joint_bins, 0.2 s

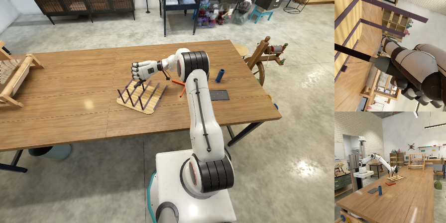R joints -2 58 73 56 96 127, 766 302 155, 60 74 -30, -74 66 12, 0, tips 91 137 112, 31 60 107, 7 56 91, -17 59 82, -41 64 74. Torso joints 497. Base. Camera 11 149 789, 53 -6 -85, -12 -99 0

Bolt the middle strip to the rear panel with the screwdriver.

128 128 128 128 128 128 0 128 128 128 128 128 128 128 128 128 128 128 128 128 128 128 128 128 128 128
